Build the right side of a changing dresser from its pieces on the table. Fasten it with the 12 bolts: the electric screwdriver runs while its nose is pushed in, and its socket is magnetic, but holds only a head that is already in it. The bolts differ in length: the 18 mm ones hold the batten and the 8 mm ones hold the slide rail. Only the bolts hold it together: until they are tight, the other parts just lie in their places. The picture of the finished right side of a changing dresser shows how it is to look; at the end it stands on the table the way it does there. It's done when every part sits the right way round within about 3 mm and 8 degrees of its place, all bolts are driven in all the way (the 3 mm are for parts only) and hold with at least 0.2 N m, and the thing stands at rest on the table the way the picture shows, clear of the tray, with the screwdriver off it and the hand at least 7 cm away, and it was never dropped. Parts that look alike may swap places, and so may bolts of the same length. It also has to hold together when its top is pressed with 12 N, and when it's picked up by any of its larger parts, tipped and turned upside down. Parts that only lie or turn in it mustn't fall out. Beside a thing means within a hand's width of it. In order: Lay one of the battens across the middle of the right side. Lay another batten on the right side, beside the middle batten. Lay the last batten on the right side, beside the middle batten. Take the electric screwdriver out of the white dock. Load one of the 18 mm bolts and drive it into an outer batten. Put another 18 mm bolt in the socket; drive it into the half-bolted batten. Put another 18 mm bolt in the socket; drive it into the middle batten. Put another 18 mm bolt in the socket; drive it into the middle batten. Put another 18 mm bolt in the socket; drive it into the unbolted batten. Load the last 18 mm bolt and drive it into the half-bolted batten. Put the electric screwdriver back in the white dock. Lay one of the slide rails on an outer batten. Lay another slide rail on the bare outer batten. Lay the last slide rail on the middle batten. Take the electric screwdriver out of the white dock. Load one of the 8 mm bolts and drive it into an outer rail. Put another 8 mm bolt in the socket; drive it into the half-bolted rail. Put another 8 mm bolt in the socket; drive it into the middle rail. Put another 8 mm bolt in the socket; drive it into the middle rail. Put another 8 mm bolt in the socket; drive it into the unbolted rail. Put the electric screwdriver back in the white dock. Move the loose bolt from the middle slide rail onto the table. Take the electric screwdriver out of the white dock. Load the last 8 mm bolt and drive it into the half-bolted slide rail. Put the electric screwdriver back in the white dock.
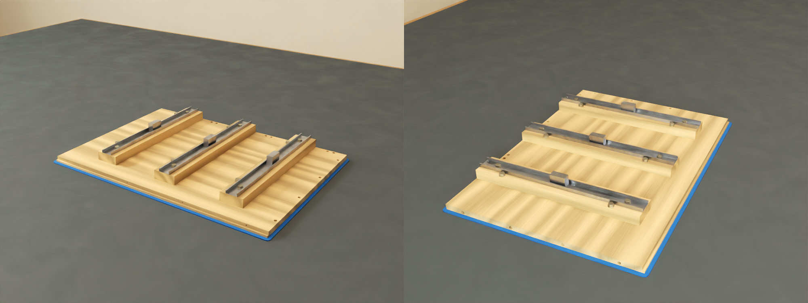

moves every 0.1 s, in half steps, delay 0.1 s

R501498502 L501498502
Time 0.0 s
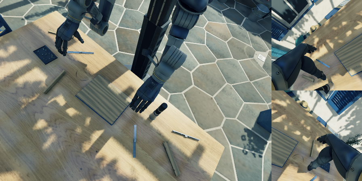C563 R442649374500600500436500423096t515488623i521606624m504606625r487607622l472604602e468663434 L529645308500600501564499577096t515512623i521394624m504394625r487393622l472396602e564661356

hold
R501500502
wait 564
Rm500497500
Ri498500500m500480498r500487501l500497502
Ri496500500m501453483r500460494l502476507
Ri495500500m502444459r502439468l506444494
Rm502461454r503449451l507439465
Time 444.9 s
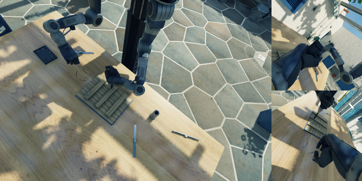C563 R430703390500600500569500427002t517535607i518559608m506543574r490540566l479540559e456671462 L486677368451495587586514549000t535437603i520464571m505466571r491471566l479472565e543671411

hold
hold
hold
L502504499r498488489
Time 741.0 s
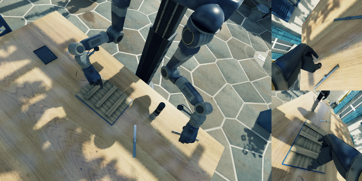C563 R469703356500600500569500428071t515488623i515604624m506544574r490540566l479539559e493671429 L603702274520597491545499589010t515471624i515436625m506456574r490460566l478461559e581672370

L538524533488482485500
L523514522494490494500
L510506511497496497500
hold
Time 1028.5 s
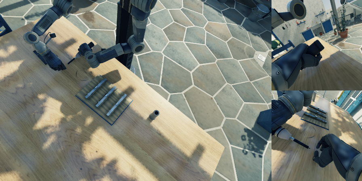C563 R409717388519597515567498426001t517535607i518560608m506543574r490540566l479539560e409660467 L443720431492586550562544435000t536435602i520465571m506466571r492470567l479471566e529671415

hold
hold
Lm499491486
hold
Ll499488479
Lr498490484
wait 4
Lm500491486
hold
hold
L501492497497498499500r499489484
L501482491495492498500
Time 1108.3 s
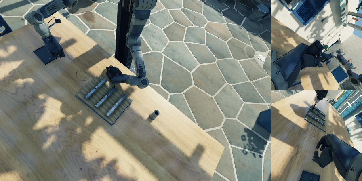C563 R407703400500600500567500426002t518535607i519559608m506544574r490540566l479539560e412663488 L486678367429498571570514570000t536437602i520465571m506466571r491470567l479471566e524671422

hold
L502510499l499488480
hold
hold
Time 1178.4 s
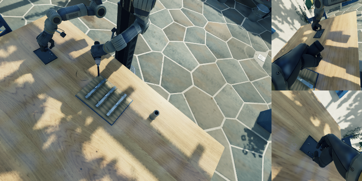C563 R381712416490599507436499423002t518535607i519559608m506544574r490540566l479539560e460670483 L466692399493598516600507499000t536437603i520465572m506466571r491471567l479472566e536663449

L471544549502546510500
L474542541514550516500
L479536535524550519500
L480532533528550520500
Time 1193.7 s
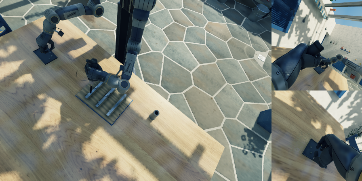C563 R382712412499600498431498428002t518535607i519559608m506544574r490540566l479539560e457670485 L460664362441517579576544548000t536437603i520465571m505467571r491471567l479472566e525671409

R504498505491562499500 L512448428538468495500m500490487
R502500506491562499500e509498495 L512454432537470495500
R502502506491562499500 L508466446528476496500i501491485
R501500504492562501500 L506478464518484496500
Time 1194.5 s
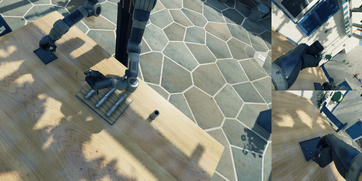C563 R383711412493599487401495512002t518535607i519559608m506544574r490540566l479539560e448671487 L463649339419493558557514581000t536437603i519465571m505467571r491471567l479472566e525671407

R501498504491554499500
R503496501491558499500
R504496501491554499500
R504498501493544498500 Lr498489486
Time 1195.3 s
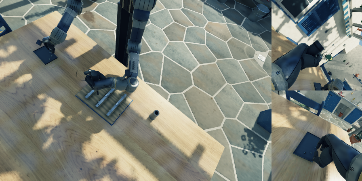C563 R383712413485598485428499569002t518535607i519559608m506544574r490540566l479539560e422668479 L463649339419493558557514581000t536437603i519465571m505467571r491471567l479472566e525671407

hold
hold
hold
hold
Lr499488486
hold
hold
Lm500490488
hold
hold
hold
hold
hold
hold
Lm500490487
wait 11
Li501491485
hold
hold
hold
hold
hold
Lr499488485
hold
R501506502500502500500
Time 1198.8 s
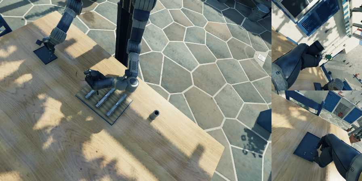C563 R383712413485598485428500569002t518535607i519559608m506544574r490540566l479539560e422668479 L463649339419493558557514581000t536437603i519465571m506466571r491471567l479472566e525671407

R501522502500508500500
R499538503500512500500e490496489
R499550503500514500500
R499548503498512501500
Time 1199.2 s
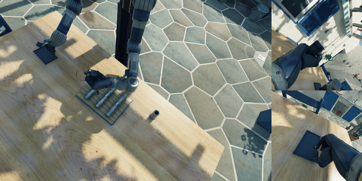C563 R383716413484598486432499573002t518535607i519559608m506544574r490540566l479539560e421667477 L463649339419493558557514581000t536437603i519465571m506466571r491471567l479472566e525671407

R501536502
R503524503499500498500
R503516503
R501512502
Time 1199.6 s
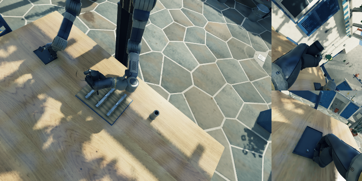C563 R383725413483598486436500576002t518535607i519559608m506544574r490540566l479539560e421667476 L463649339419493558557514581000t536437603i519465571m506466571r491471567l479472566e525671407

R500508500
R501506502
hold
Ri499500501 Li502491485
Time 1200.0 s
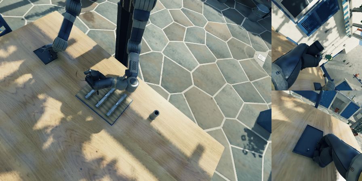C563 R383727413484598486435500576001t517535606i519559607m506544574r490540566l479539560e421667475 L463649339419492558557514581000t536437603i519465571m506466571r491471567l479472566e525671407

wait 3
Rt500499502
Lm500491486
hold
hold
Rt500498502
Rt501498502
R499506503t500502501i500496501
R498506501t500503501 Lm500490487
R496506499i500495500
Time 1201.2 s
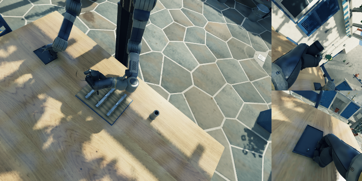C563 R383727413484598486435500576000t517536606i518558608m506544574r490540566l479539560e421667475 L463649339419492558557514581000t536437603i520465571m506467571r491471567l479472566e525671407

R495506498t500502500i500495500
R495506498
R493506498t501498500i500499500
R493504498t501499500i500499500m500500498r500500498l500500498
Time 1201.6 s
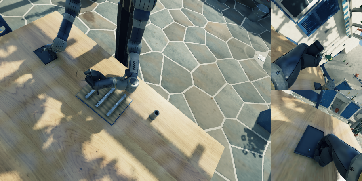C563 R382727412484598486435500576000t517539606i519553608m506544574r490540566l479539560e420667474 L463649339419492558557514581000t536437603i520465571m506467571r491471567l479472566e525671407

Rt501500500m500500497r500500497
Ri500499500m500500497l500500497
Rm500500497r500501498
R501504502r500501498l500501498
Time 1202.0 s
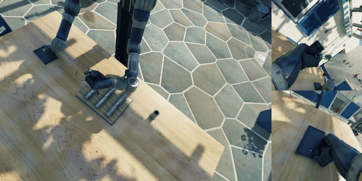C563 R381727412484598486435500576000t517538605i519552607m506544572r490540563l478539558e420666474 L463649339419493558557514581000t536437603i520465571m506467571r491471567l479472566e525671407

hold
Rm500500499 Lr499488486
hold
R501502502t501503499i501497499m500500499
R501498502t501505498i501495498m500500497r500501498l500500498
R501494502r500500497
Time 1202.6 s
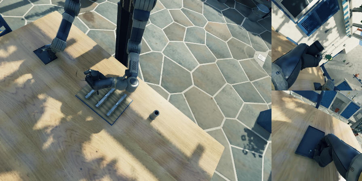C563 R381727412484598486435500576000t518538605i520552607m506544569r490541561l478540556e420666474 L463649339419493558557514581000t536437603i520465571m506467571r491471567l479472566e525671407

R499486503t501506498i501495497m500500497r500500497l501501498
R501480502t501506497i501495497m500500497r499501497l501501498 Lm499490487
R501480502l500501498
R501486504m500501498r500501498l500500498
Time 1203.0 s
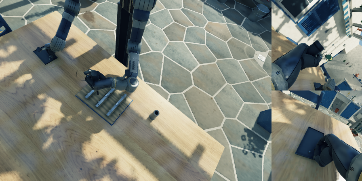C563 R381724411484598486435500576000t518539606i520551608m506544565r490542558l479541553e420667474 L463649339419493558557514581000t536437603i520465571m505467571r491471567l479472566e525671407

Rr500501498l500500498
Rm500501499
hold
Li501491486m500490487
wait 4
R503496501500496500500 L499496509496500495500
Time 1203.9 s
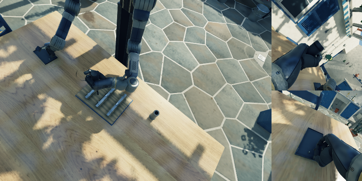C563 R381723412484598486435500576000t518539606i520551608m506545563r490543556l478541551e420667474 L463649339419493558557514581000t536437603i519465572m505466571r491471567l479472566e525671407

R505490502501486502500e500500513 L498494518491502493500
R512482504503470501500 L494492532483508489500
R518476502503452501500 L489494546470514481500
R518474498505440502500 L485502559459518474500
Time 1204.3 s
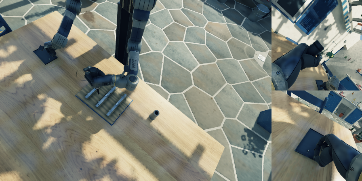C563 R383720412486598485423499564000t518539606i520551608m506545563r490543556l478541551e421667478 L462649344421503561561518577000t536437603i519465572m505466571r491471567l479472566e525671408

R519476493506432504500 L485512565454520472500
R521480486505430502500 L485522569451520471500r498489485
R520482480506430504500e650508503 L483528570451520469500
R518484479506430506500 L483534570451522469500i502491485
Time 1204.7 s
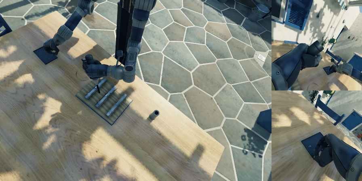C563 R387715408493598483402496518000t518539606i520551608m506545563r490543556l478541551e439671488 L459655359435541564576527559000t536437603i519465572m505466571r491471567l479472566e526671410

R522490484508430505500 L483540572451522469500
R520492484506430506500 L481544577448522468500
R521494482506428504500 L478548580448522468500m501490488
R522496479506428504500 L478552580448522468500
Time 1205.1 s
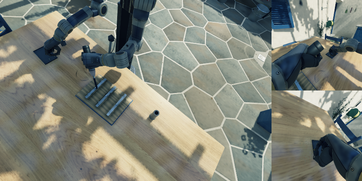C563 R392713405497599486405493471000t518539606i520551608m506545563r490543556l478541551e462670486 L456664372456572553589526538000t536437603i520465572m505466571r491471567l479472566e527671416

R524498479506428504500 L478554580449522470500
R524500479506428504500 L480556580451522471500
R523500477508426504500 L482558581454524472500m500490487e529490545
R525504476508426504500 L484562580461528480500r499488486
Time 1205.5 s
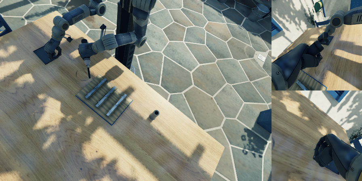C563 R397713399500600491440493421000t518539606i520551608m506545563r490543556l478541551e459670488 L451680391486597522599512510000t536437603i520465572m506466571r491471567l479472566e532670426

R524506479508428504500 L483564576476534492500i501491485
R524508479507428502500 L486566573492540501500
R524510479506428500500 L488566566510546511500
R522514479507428495500 L489566564523552517500
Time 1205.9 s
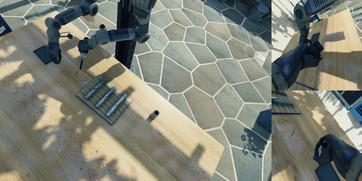C563 R402714394501600497491497400000t518539606i520551608m506545563r490543556l478541551e445671486 L448695407495599511598507481000t536437603i519465572m506466571r491471567l479472566e537668433

R520518480509428488500e384484474 L489564559526552520500m499490487
R517522483509432484500 L488564555529550521500
R514528486509434478500 L487564553531550521500
R512532487509442478500 L489560546526546518500
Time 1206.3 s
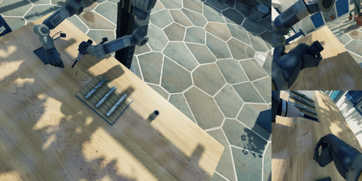C563 R407719390509599506543501410000t518539606i520551608m506545563r490543556l478541551e423668480 L445710422491593535581527448000t536437603i519465571m505466571r491471567l479472566e535670428

R509534490508458482500 L490556536521536516500
R508532493506474487500 L492550524515524512500
R506524498502488495500 L493542511508510505500
R503516503 L494532500503502503500m500490487
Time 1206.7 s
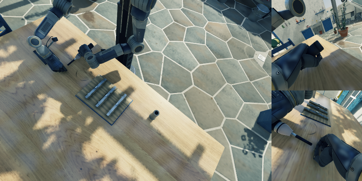C563 R409726387519597515567499425000t518539606i520551608m506545563r490543556l478541551e409660466 L442723430493587549563542435000t536437603i519465571m505466571r491471567l479472565e528671414

R501508504 L497524497i502491485
R501504502 L499516496
L499508496
L499506498
